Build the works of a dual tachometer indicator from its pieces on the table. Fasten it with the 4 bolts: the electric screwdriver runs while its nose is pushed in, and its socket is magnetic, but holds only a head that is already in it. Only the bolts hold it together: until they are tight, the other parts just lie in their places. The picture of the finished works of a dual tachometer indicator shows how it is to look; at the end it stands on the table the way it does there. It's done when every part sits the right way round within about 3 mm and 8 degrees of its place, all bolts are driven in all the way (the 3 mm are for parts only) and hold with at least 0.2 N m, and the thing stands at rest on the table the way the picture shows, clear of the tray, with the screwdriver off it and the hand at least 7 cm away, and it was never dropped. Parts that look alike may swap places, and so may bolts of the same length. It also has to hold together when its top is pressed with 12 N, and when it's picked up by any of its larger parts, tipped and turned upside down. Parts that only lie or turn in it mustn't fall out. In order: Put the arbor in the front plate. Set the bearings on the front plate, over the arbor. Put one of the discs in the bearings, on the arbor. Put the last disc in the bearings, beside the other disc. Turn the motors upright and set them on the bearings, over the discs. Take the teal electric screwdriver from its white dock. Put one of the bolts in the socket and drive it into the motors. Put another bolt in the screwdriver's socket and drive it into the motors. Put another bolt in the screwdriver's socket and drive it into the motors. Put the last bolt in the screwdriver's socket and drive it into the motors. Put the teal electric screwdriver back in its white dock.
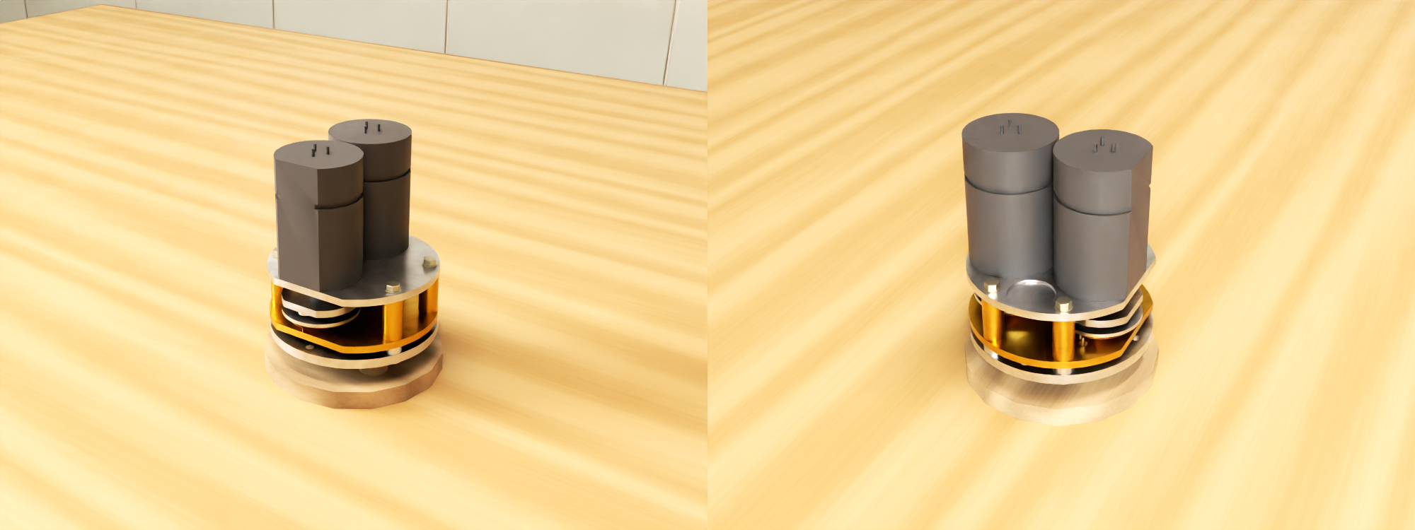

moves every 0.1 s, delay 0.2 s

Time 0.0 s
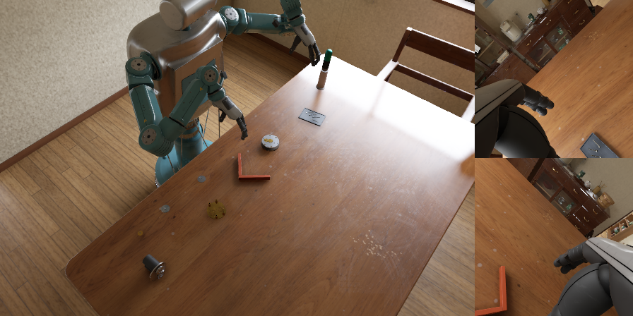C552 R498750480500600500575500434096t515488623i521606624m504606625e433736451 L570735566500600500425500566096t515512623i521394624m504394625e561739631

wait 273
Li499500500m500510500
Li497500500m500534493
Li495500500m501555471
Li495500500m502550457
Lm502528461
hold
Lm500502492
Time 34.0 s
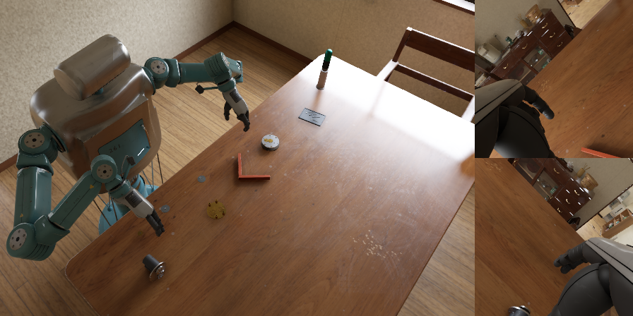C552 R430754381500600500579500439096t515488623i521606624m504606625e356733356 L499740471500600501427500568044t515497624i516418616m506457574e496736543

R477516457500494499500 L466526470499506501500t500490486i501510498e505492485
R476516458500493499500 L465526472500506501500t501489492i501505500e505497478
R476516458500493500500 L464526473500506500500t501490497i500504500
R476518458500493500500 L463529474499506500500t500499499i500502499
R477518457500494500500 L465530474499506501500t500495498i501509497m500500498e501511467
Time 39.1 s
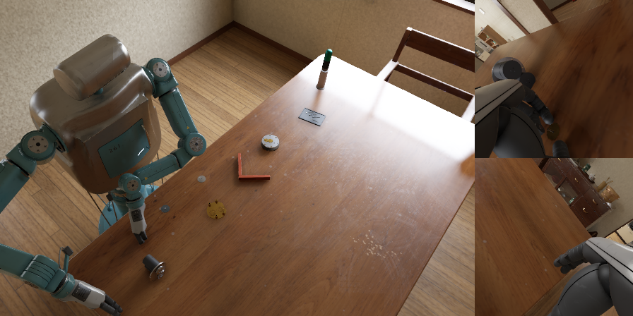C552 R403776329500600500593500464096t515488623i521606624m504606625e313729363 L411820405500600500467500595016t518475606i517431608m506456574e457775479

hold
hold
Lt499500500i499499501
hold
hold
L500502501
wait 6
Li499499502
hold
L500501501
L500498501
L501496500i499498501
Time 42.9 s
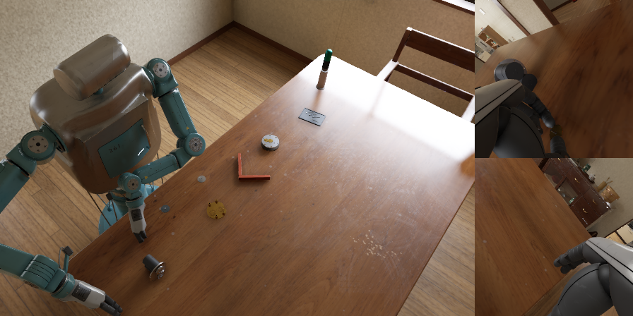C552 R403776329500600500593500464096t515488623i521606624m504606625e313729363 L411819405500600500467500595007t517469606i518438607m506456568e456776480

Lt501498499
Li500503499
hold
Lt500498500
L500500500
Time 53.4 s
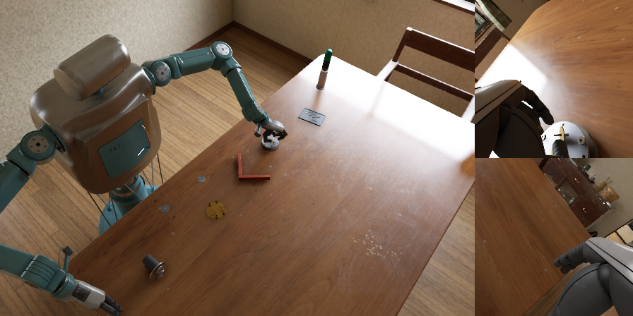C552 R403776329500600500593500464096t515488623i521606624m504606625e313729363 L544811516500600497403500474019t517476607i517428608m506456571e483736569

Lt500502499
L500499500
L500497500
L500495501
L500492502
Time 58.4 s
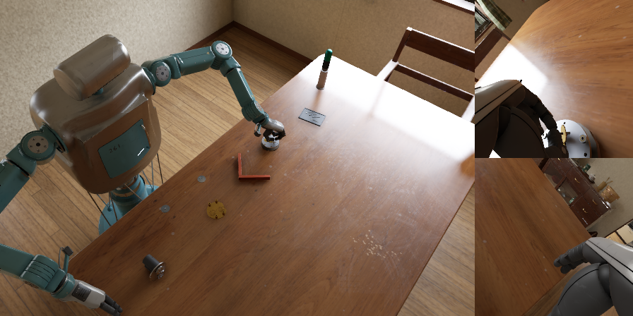C552 R402776329500600500593500464096t515488623i521606624m504606625e313729363 L544811517501600497404500474000t518463604i518440607m506456572e482736569

Lt500506503m500500502
Lt500501500m500500501
Lt500495499i500504500
Li501505500
Li501505500
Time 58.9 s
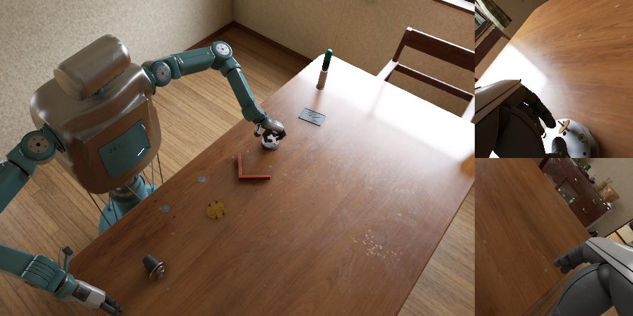C552 R403776329500600500593500464096t515488623i521606624m504606625e313729363 L543812517500600497403500474007t518470607i518438608m506457574e482736569

Lt500497500i501505500
Li500505500
Li500505500
Lt500498500
Lt500497500
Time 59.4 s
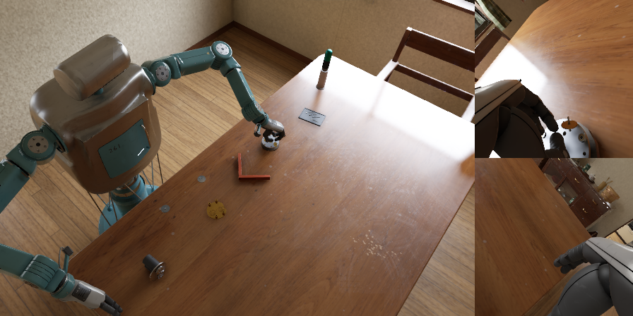C552 R403776329500600500593500464096t515488623i521606624m504606625e313729363 L543812517500600497403499474000t518463607i519446608m506457574e482736569

Lt500496500
Lt500495500
Lt500500499i500501499
Lt501498498i501504498m500500499
Lt501496497i501506497m500500497
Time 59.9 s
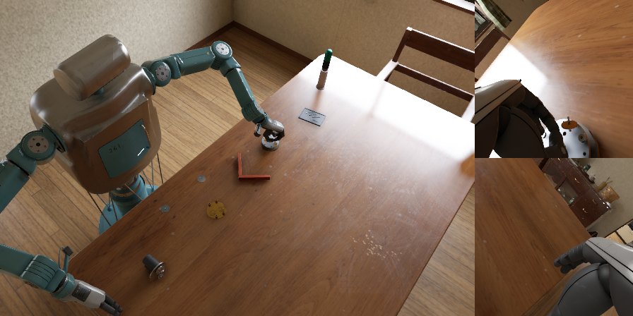C552 R403776329500600500593500464096t515488623i521606624m504606625e313729363 L543812517500600497403500474000t517460607i519448608m506457574e482736569

hold
Lm500500497
Lm500500497
L500500498m500500497
L501500497m500500497
L501500496m500500497
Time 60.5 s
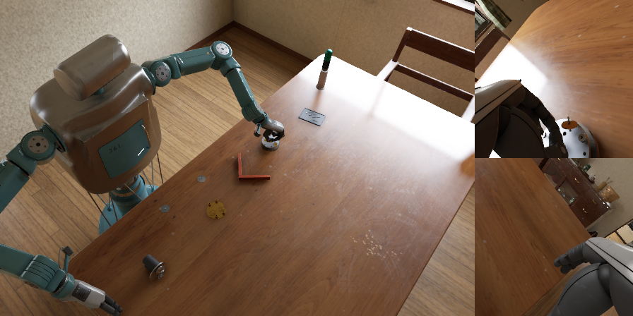C552 R403776329500600500593500464096t515488623i521606624m504606625e313729363 L543812517500600497403499474000t518460606i519450608m507457569e482736569

L501500497m500500497
L501500499m500500497
L501501501m500500497
L498501501m500499498
L497501501
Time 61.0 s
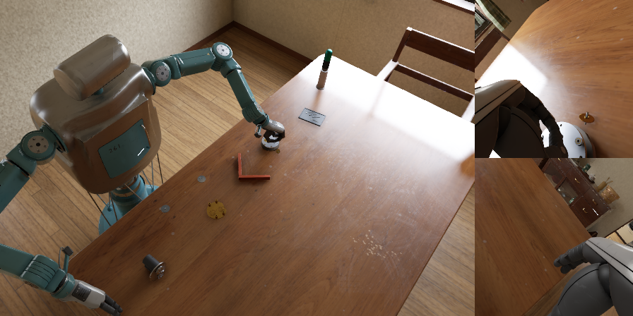C552 R403776329500600500593500464096t515488623i521606624m504606625e313729363 L544812515500600497403500474000t518460606i519450608m507456564e483737568

L499501500m500499499
Lm500499499
hold
L500500501
L500500500
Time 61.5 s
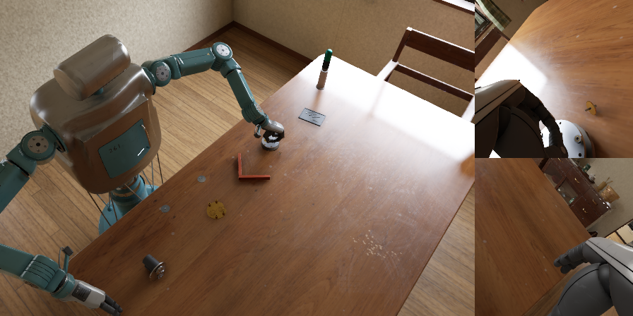C552 R403776329500600500593500464096t515488623i521606624m504606625e313729363 L543812516500600497403499474000t518460606i519450608m507455563e483737568

L500501499
L501501499
hold
L500500500
L499501500
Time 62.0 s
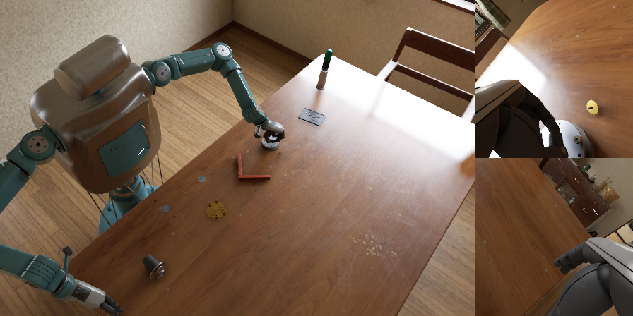C552 R403776329500600500593500464096t515488623i521606624m504606625e313729363 L544813516500600497403499474000t518460606i519450608m507455563e483737568

hold
hold
hold
hold
hold
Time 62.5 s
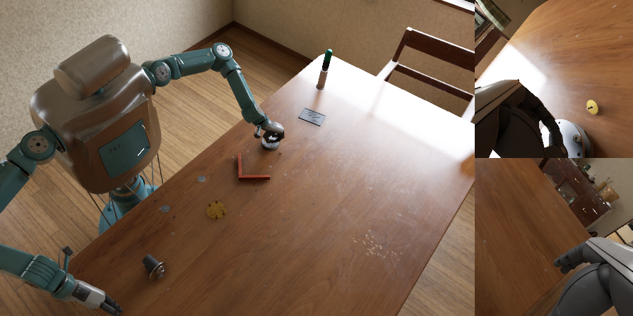C552 R403776329500600500593500464096t515488623i521606624m504606625e313729363 L543813516500600497403499474000t518460606i519450608m507455563e483737568

hold
Lt500499499i500500499m500500502
Lt500505501i499493500m500502507
Lt500508501i499488500m500501510
Lt500508501
Li499494500m499500505
Lt500502499m499500503
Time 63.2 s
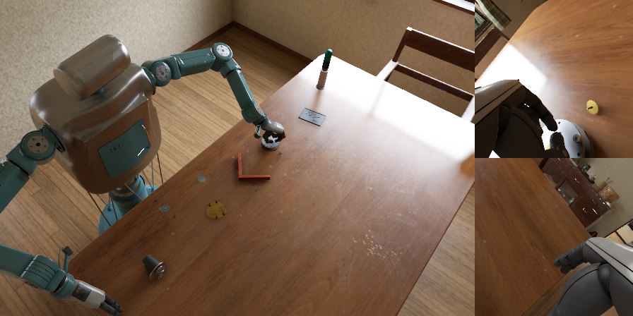C552 R403776329500600500593500464096t515488623i521606624m504606625e313729363 L543813516500600497403499474004t518467607i518440608m507456572e483737568

hold
L500499500m500500501
L500497500
L500495500
L499492502
L499489503
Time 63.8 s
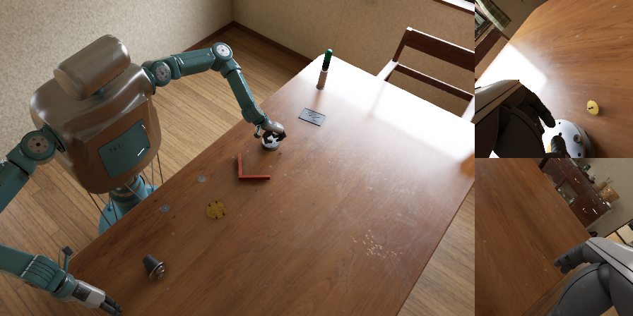C552 R403776329500600500593500464096t515488623i521606624m504606625e313729363 L543812516500600497403500474006t518468606i518438608m506456574e483737568

L499487505
L499487505
L498491504
L499494504
hold
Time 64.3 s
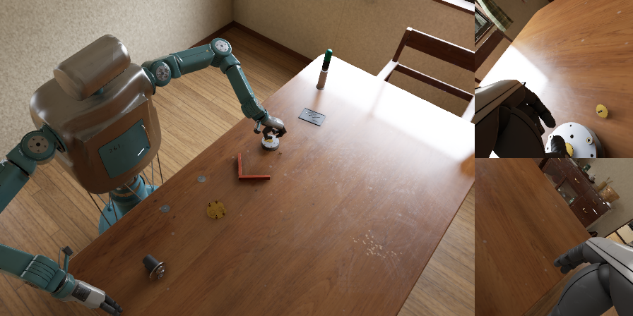C552 R403776329500600500593500464096t515488623i521606624m504606625e313729363 L543806517500600497403500474006t518468606i518438608m506456574e482732571

L500499501
hold
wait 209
B500503500
B500511500
B500522499
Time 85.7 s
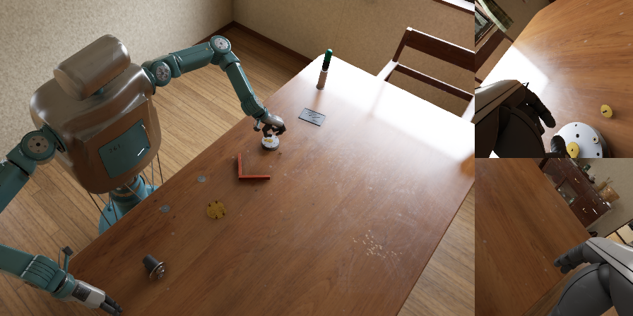C552 R403776329500600500593500464096t515488623i521606624m504606625e313729364 L543805518500600497403500474006t518468606i518438608m506456574e482731572

B500532499
B500542499
B500550499
B500557499
B500562498
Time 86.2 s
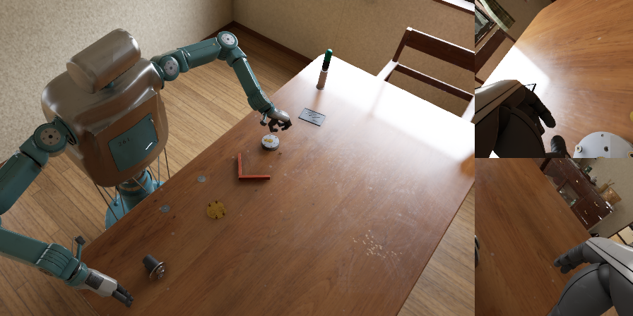C552 R412776341500600500593500464096t515488623i521606624m504606625e325729378 L553805530500600497403500474006t518468606i518438608m506456574e494731585

B500565498
B500566498
B500566499
B500564499
B500560498
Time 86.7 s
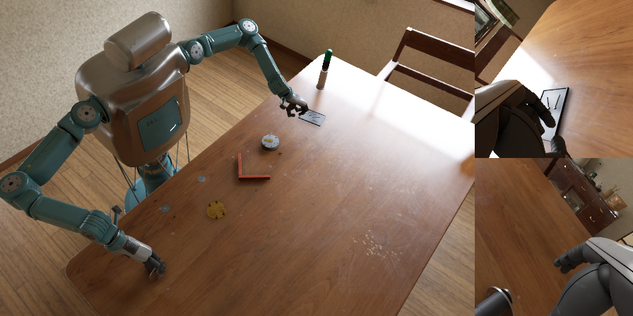C552 R434776367500600500593500463096t515488623i521606624m504606625e347729405 L576805555500600497403499475006t518468606i518438608m506456574e518731611

B500554498
B500547499
B500539499
B500529499
B500518500
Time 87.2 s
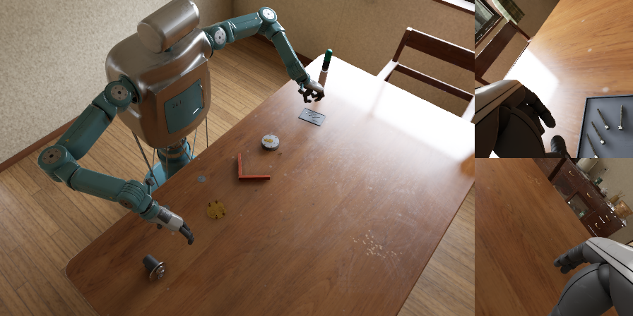C552 R453776389500600500593500462096t515488623i521606624m504606625e365729426 L596806577500600497403499475006t518468606i518438608m506456574e537731632

B500508500
hold
hold
hold
hold
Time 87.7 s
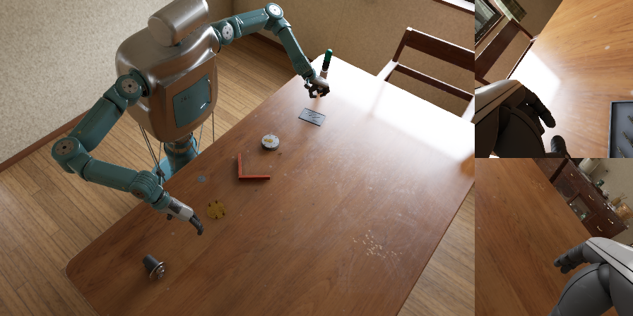C552 R457776394500600500593500462096t515488623i521606624m504606625e369729430 L601805581500600497403499475006t518468606i518438608m506456574e540731635

hold
hold
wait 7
L499500499500501500500t500497500i500503500
L498499497501504500500t500498499i500503499m500500499
L495499494502508500500t500493497i501507497m500500497
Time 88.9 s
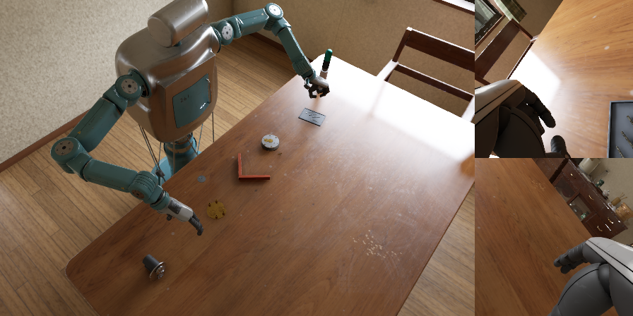C552 R458776394500600500593500462096t515488623i521606624m504606625e369729430 L601805581500600497403499475006t518468606i518438608m506456574e540731635

L491498489504513500500t501489495i502510495
L487498485506518500500m500500497
L483497480507523499500t500504503i499496503m500500499
L481497477507527499500m500500502
L480498476507528498500
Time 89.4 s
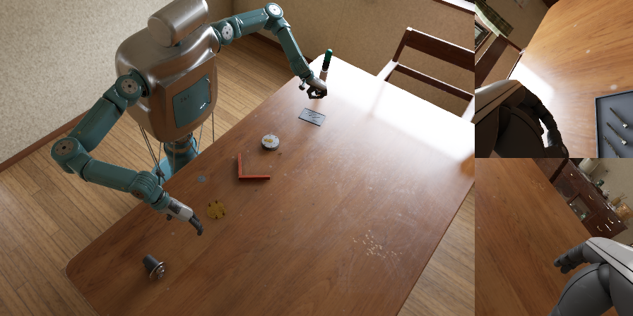C552 R458776394500600500593500462096t515488623i521606624m504606625e369729430 L597805577500600503400500493000t518459603i519446604m506457571e540731636

L480499475506527497500
L480500474505527496500m500500502
L480500473504527494500
L480500473504527493500
L480500474504527492500
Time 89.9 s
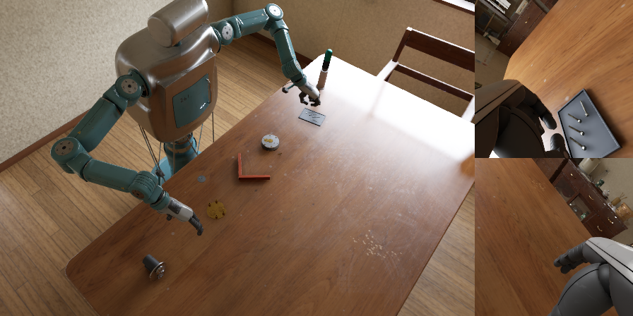C552 R458776394500600500593500462096t515488623i521606624m504606625e369729430 L586804564511599513411504545002t518466606i518440608m506457574e540732635

L480499474503527492500
L480499473503528493500
L481500473503528493500
L482500473503527492500
L482501474503527492500
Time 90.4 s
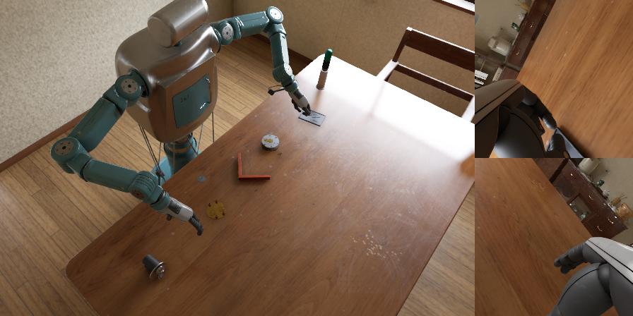C552 R457776394500600500593500462096t515488623i521606624m504606625e369729430 L577803549530595510444509583003t518466606i518440608m506457574e541736634

L481501474503527492500
L482501474503527492500
L482500474504527492500
L482500474504527493500
L482500474503528493500
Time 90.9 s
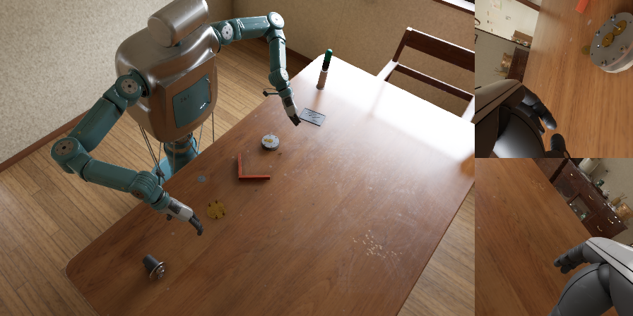C552 R458776394500600500593500462096t515488623i521606624m504606625e369729430 L568803535546589496491509599003t518466606i518440608m506457574e542741629

L483502475502528492500
L483504475501527492500e509502484
L483505475500527493500
L483507476499528493500
L482509477497528494500
